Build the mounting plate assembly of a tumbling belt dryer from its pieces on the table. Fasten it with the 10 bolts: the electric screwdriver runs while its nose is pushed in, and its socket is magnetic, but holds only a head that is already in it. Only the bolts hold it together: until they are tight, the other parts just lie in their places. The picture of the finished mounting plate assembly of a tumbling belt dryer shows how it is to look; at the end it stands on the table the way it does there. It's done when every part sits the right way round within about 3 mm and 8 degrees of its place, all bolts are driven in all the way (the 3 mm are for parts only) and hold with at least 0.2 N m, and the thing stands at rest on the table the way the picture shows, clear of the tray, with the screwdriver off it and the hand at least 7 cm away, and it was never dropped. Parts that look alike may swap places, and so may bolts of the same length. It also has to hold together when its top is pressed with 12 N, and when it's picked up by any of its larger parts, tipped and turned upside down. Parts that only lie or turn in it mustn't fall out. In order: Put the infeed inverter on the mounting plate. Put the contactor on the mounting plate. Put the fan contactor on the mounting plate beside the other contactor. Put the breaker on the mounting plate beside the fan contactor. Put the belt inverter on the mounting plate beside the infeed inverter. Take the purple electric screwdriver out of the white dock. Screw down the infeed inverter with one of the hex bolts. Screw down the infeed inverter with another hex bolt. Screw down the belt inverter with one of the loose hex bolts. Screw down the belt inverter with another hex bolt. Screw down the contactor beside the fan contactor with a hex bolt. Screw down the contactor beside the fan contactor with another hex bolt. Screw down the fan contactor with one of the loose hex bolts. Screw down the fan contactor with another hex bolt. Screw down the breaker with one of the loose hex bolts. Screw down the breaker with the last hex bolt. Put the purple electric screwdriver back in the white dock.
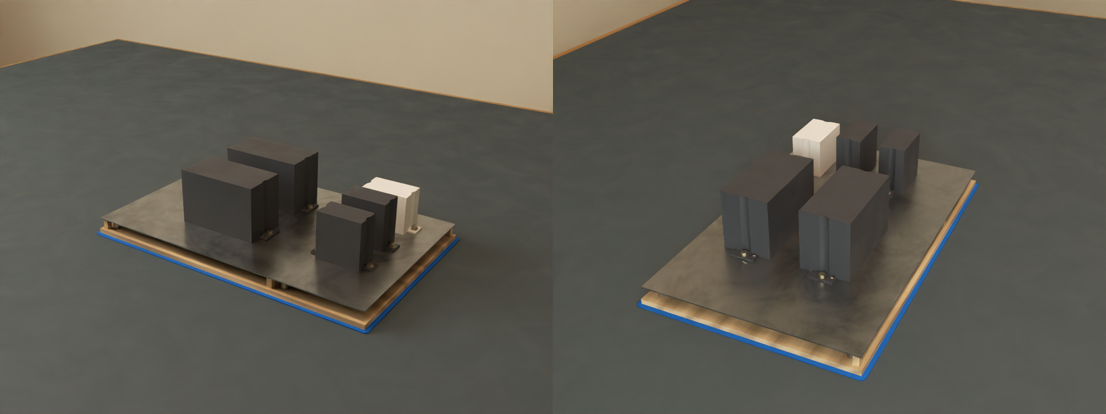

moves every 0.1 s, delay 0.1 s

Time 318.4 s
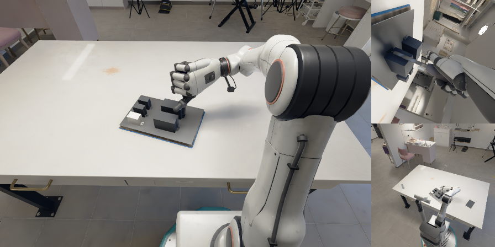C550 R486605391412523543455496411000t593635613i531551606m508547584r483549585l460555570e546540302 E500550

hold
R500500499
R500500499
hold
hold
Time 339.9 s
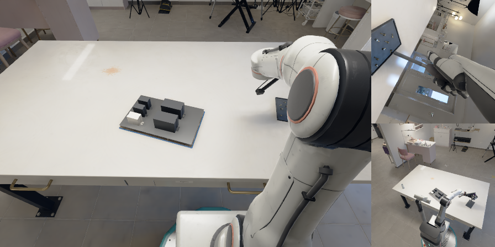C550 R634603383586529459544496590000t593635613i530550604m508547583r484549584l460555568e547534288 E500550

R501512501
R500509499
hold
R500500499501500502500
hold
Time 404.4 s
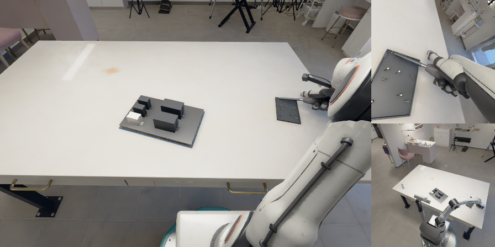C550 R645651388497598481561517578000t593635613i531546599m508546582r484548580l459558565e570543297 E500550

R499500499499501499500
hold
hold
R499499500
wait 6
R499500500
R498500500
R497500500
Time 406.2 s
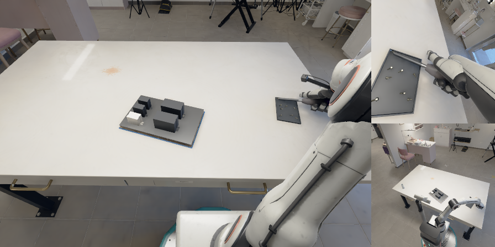C550 R643651387496598482561517577000t593635613i530546598m508546582r484547580l459558565e569542296 E500550

R498500500
R498501501
hold
R499501502
R499501502
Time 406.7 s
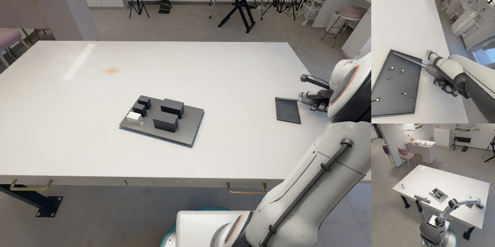C550 R643652387496598482561517577000t593635613i530546598m508546582r484548580l459558565e569542296 E500550

R498501502
R497501503
hold
R498501502
hold
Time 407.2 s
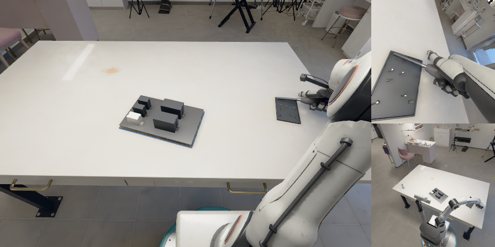C550 R643652388495598482561517578000t593635613i530546598m507546582r484548580l459558565e570542297 E500550

R499501501
hold
hold
hold
hold
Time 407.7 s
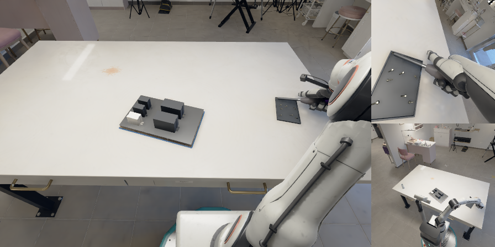C550 R643652389495598483560516578000t593635613i530546598m507546582r484547580l459558565e570543297 E500550

hold
hold
R498500500i501501495
R499498499
R499494498
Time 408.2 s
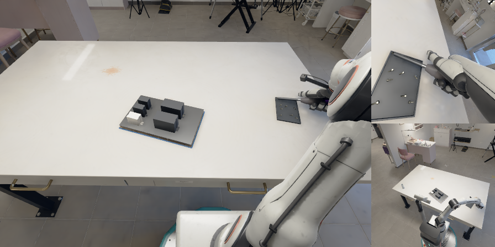C550 R643652389495598482561517578000t593635613i530546598m507546582r484547580l459558565e570542297 E500550

R501490496
R504487494
R508489491
R509493490
R507497492
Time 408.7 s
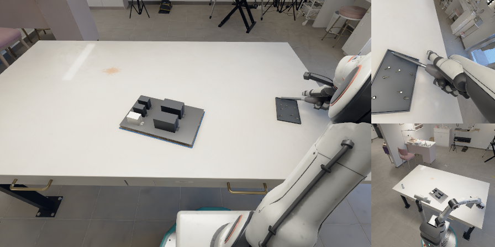C550 R646648385497598480561517577000t593635613i531546598m507546582r484547580l459558565e569541295 E500550

R505497495
hold
hold
hold
hold
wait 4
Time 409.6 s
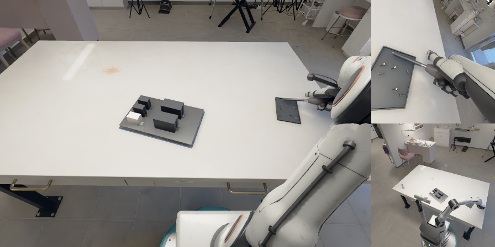C550 R647648384498598480561517577000t593635613i531546598m507546582r484547580l459558565e570541295 E500550

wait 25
R499496499
R499493499
R496491497501501501500
R490490493501503504500
R481492487501507508500
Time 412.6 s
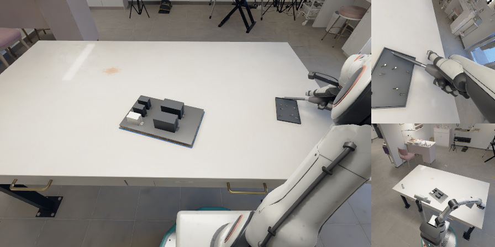C550 R646646383496598481562517576000t593635613i531546598m507546582r484547580l459558565e569541294 E500550

R471496482502511511500
R461500478501514514500
R456500476501515516500
R453499475500515516500
R453497476499514516500
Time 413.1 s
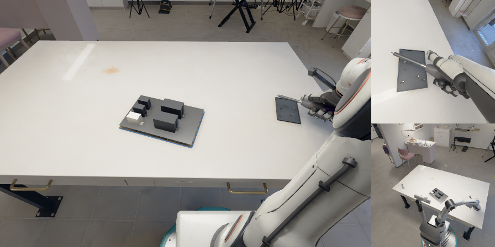C550 R626645372470595487573531561000t593635613i531546598m507546582r484547580l459558565e562536286 E500550

R452496478498514516500
R452495480497515516500
R452493481497514516500
R451491482496514516500
R451490483495514515500
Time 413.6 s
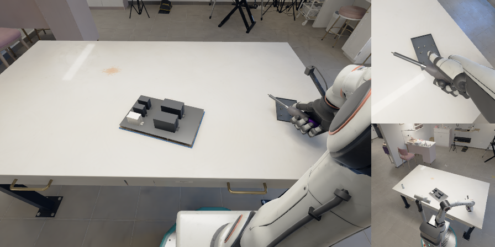C550 R599643362443582497575553539000t593635613i531546598m507546582r484547580l459558565e552532275 E500550

R451489485494513515500
R450487486494513515500
R450485487493513515500
R449483487492513515500
R450481488491513515500
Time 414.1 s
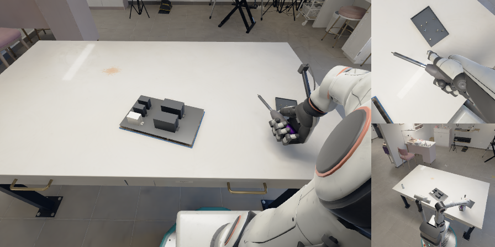C550 R571635355424565508565575513000t593635613i531546598m507546582r484547580l459558565e543530264 E500550

R452479490490513515500
R451477491490513515500
R451475493489512515500
R452474494487512515500
R455472496486512514500
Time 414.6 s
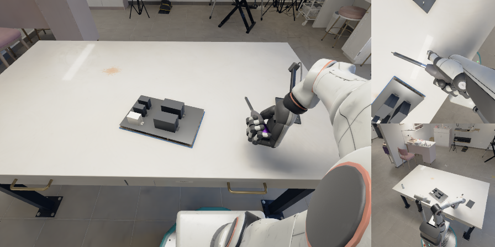C550 R544623351414546520543589483000t593635613i531546598m507546582r484547580l459558565e537531253 E500550

R456471497485512515500
R456469499484512515500
R457468502482511515500
R458468505480511515500
R460470507479511515500
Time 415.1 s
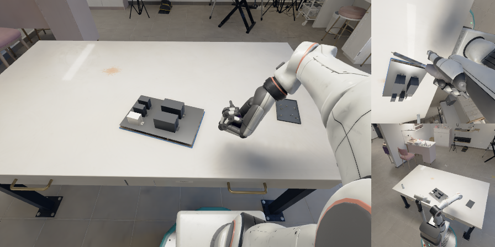C550 R520607351410531531512585449000t593635613i531546598m507546582r484547580l459558565e536531249 E500550

R463472509478510515500
R466473511478509514500
R469476514477508513500
R470480515477507512500
R472485517476505511500
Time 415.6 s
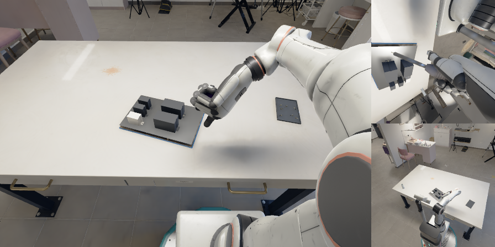C550 R501593357411525538482556419000t593635613i531546598m507546582r484547580l459558565e541530258 E500550

R474488518475505511500
R475494519474504511500
R475500520474503510500
R477509518479502508500
R481518513485501506500
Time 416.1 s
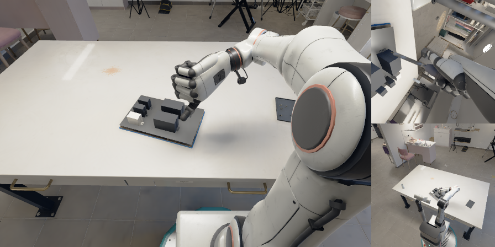C550 R486591367409526532468506405000t593635613i531546598m507546582r484547580l459558565e544532282 E500550

R487522507492501503500
R493521503497501501500
R496518501
R497515501
R497511500
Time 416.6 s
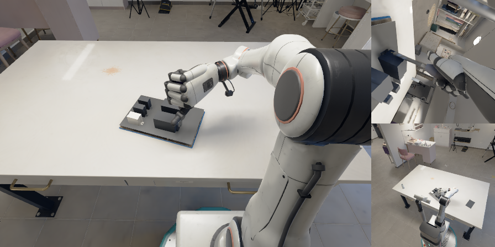C550 R481601369408525531468498405000t593635613i531546598m507546582r484547580l459558565e544534289 E500550

R498506500
R500502500
R501500499
hold
hold
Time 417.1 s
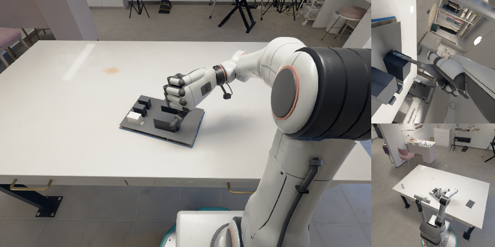C550 R481604370408525531468498405000t593635613i531546598m507546582r484547580l459558565e543535291 E500550

hold
R500499499499500499500
hold
hold
R501499499500500499500
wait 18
R500499500
R498499500
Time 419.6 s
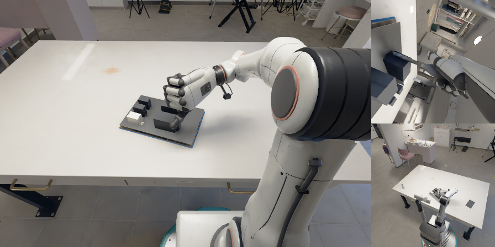C550 R480604370408525531467497405000t593635613i531546598m507546582r484547580l459558565e543535291 E500550

R497499500
R497500499
R498500499
hold
R501500499
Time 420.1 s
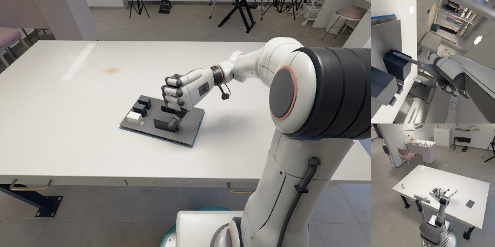C550 R479605370408525531468497405000t593635613i531546598m507546582r484547580l459558565e543535291 E500550

R501501499
hold
R500500500
R501500499
R501500499
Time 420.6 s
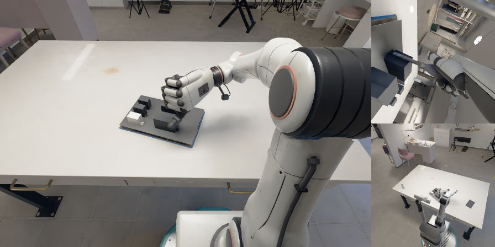C550 R479605370408525531467497405000t593635613i531546598m507546582r484547580l459558565e543535292 E500550

R501501499
R501499499
Rr500502497
Rl500501499
hold
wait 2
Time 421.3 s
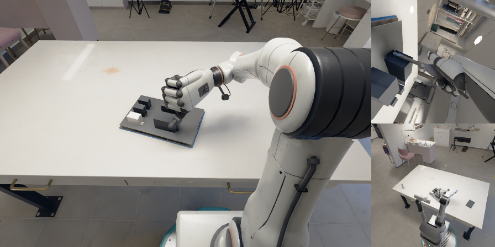C550 R479606370408526531468498405000t593635613i531546598m507546582r484547580l459559564e543535292 E500550

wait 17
R500497500
R500495500
hold
R500497500
R500499500
hold
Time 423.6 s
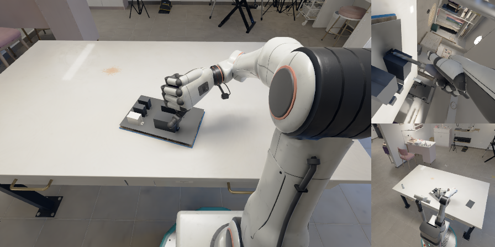C550 R479605370408525531467498405000t593635613i531546598m508546582r484547580l459559564e543535292 E500550

R501500499
R501500499
hold
R501500499
R501500499
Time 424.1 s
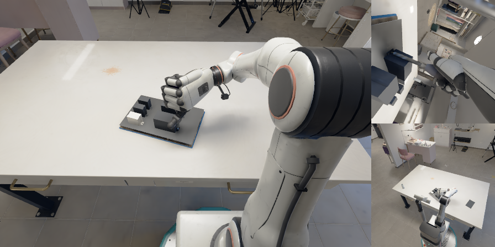C550 R479605370408525531467497405000t593635613i531546598m508546582r484547580l459559564e543535292 E500550

R501501499
hold
R500500499
hold
R501500499
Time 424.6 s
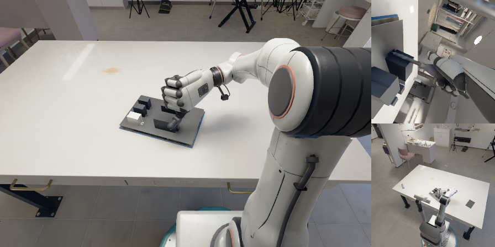C550 R479606370408525531467497405000t593635613i531546598m508546582r484547580l459559564e543535292 E500550

R501500499
R501500499
R501500499
hold
R501500500
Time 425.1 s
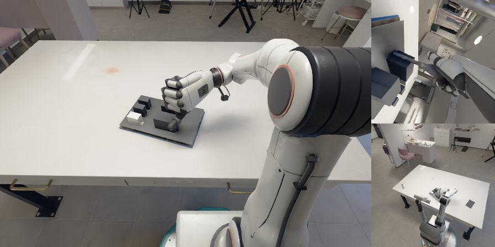C550 R479607370408525531468497405000t593635613i531546598m508546582r484547580l459559564e543536293 E500550

R500500500
R501499499
hold
hold
hold
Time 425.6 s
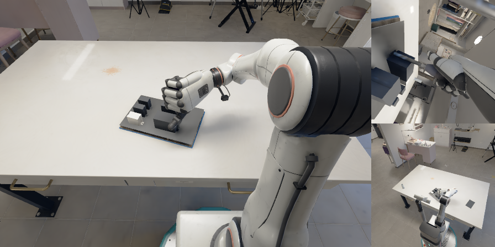C550 R479607370408526531467497405000t593635613i531546598m508546582r484547580l459559564e543536293 E500550

hold
R500499499
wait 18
R500500500
R499501500
R499501499
R498501499
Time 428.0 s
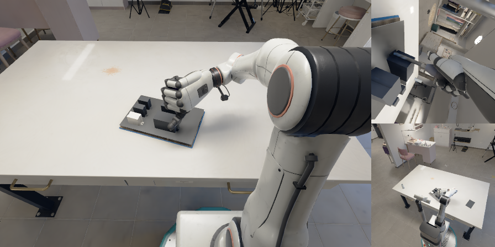C550 R478607371409526531467497405000t593635612i531546598m507546582r484547580l459559564e543536293 E500550

R498502499
hold
R499501499
R499501499
hold
R499502499
hold
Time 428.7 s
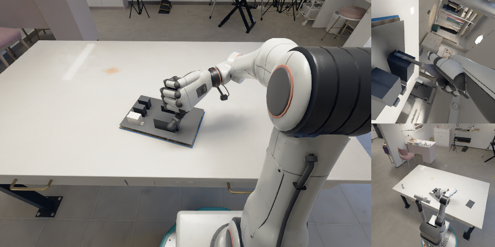C550 R478608371409528531467498405000t593635612i531546598m507546582r484547580l459559564e543536293 E500550

hold
hold
R500502499
hold
hold
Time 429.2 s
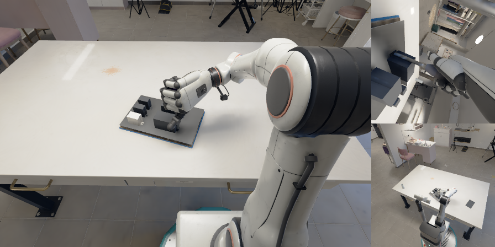C550 R478608371409528531467498405000t593635612i531546598m507546582r484547580l459559564e543536293 E500550

hold
R499502499
hold
R500502499
hold
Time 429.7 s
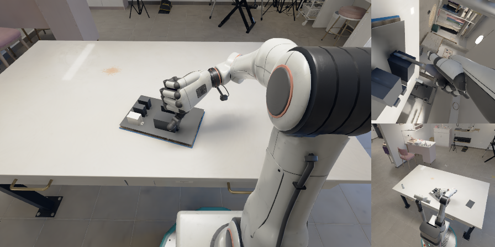C550 R478608371409528531467498405000t593635612i531546598m507546582r484547580l459559564e543536293 E500550

hold
hold
R499502499
hold
R500502499
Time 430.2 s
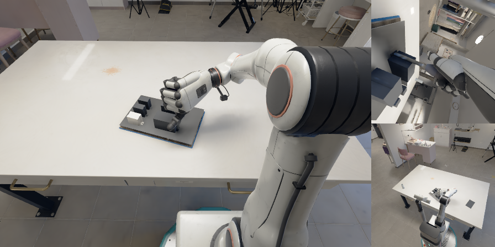C550 R478608371409528531467498405000t593635612i531546598m507546582r484547580l459559564e543536293 E500550

R500502499
hold
hold
hold
hold
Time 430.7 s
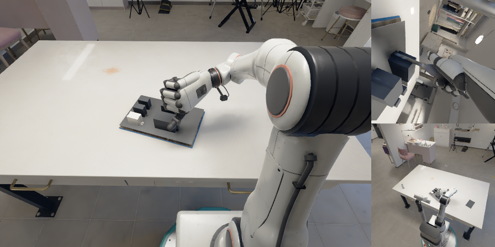C550 R478608371409528531467498405000t593635612i531546598m507546582r484547580l459559564e543536293 E500550

R500502499
hold
hold
R499502499
hold
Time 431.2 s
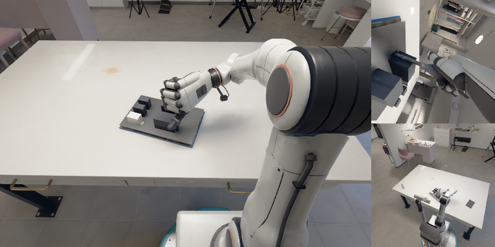C550 R478609371409528531467498405000t593635613i531546598m507546582r484547580l459559564e543536293 E500550

hold
R500502499
hold
hold
hold
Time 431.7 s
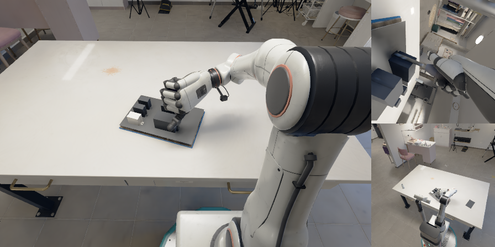C550 R478609371409528531467498405000t593635613i531546598m507546582r484547580l459559564e543536293 E500550

hold
R500502499
hold
hold
R499502499
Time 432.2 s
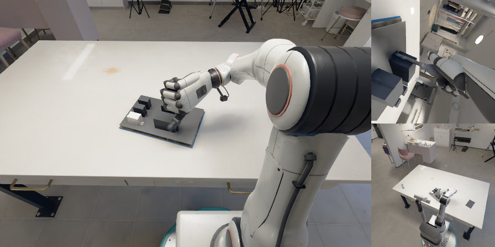C550 R478609371409528531467498405000t593635613i531546598m507546582r484547580l459559564e543536293 E500550

hold
hold
R500502499
hold
hold
hold
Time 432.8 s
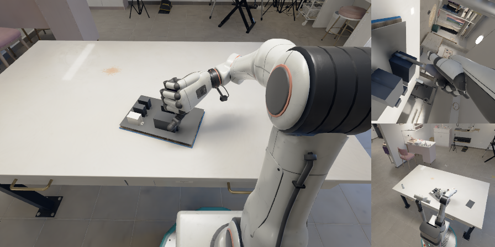C550 R478609371409528531467498405000t593635613i531546598m507546582r484547580l459559564e543536293 E500550

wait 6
R500501499
R501499499
R502497498
R502495498
R502493498
R501490499
R500489499
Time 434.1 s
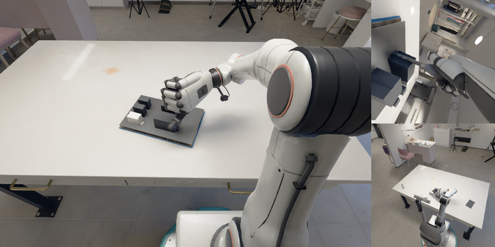C550 R478607370408526531468498405000t593635613i531546598m508546582r484547580l459559564e543536293 E500550

hold
hold
hold
hold
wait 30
R501496499
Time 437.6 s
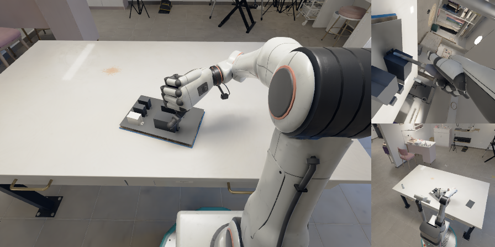C550 R478605370408526531468498405000t593635613i531546598m508546582r484547580l459559564e543535292 E500550

R502492499
R502486499
R503481498
R505475498
R509471499
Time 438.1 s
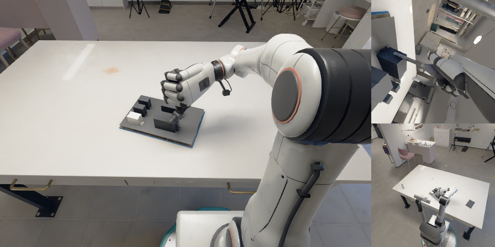C550 R479599370408526531467497405000t593635613i531546598m508546582r484547580l459559564e543534289 E500550

R520471502500503499500
R532473504500506499500
R543485507500508500500
R549498510499510500500
R550505511499510500500
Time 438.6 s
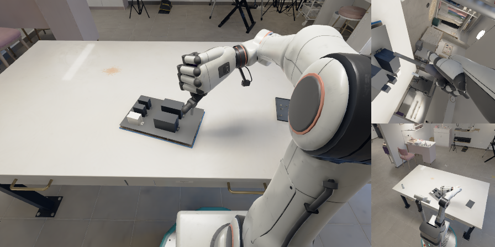C550 R495588373412526540458498409000t593635613i531546598m508546582r484547580l459559564e545533283 E500550

R550504511500510499500
R550505511500511499500
R550506510500511499500
R550506509499510499500
R551506510499511498500
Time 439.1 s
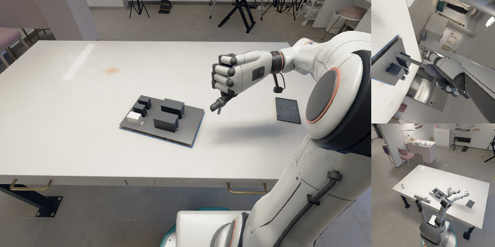C550 R523591380421526556442497419000t593635613i531546598m508546582r484547580l459559564e551533284 E500550

R551506510499511498500
R550505510500511499500
R551505510500511499500
R551505511500512499500
R550506510499511499500
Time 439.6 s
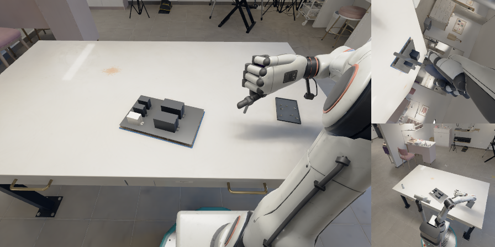C550 R554594387435526571426497433000t593635613i531546598m508546582r484547580l459559564e561536288 E500550

R550505509499511499500
R550505509499512498500
R550505508500512498500
R550505508500511499500
R551505508500511499500
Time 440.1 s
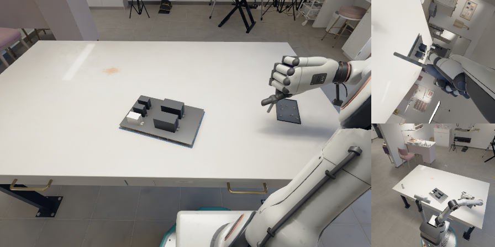C550 R579597392447527581416497446000t593635613i531546598m508546582r484547580l459559564e570540291 E500550

R551505509499512499500
R549504508499512499500
R548504507500512499500
R544505506500511499500
R536509506500509499500
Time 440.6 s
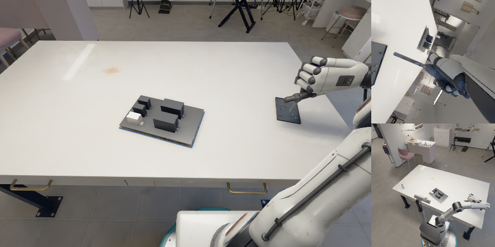C550 R608600398465527589407497464000t593635613i531546598m508546582r484547580l459559564e583548294 E500550

R528513505500507499500
R516515502499505499500
R505515500
R499512500
R499507500
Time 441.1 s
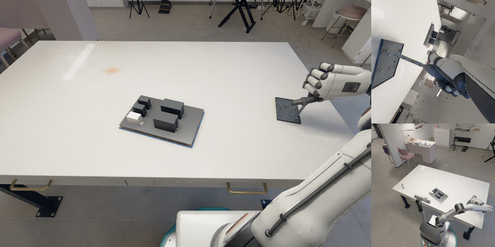C550 R617607399470528591405497470000t593635613i531546598m508546582r484547580l459559564e588551295 E500550

hold
hold
hold
R499499499
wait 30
R499499499
R500501499
